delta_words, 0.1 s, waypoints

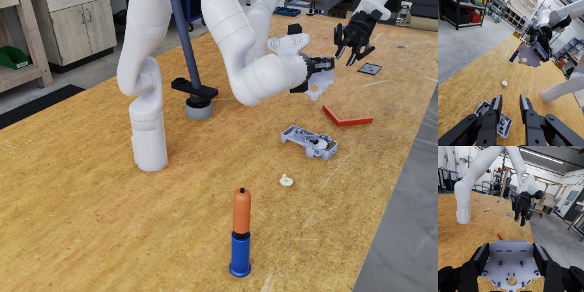R 224 358 898, 50 23 84, 86 -26 -44, 70. L 363 397 1055, -49 45 -75, -83 -50 24, 30. Camera 692, -1 56 83, 100 1 0

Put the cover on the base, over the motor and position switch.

R right 49 up 22 away 33 tipaway 12 cw 3 tipleft 4 close 10 L right 6 up 16 away 4 tipaway 1 ccw 5 tipleft 13
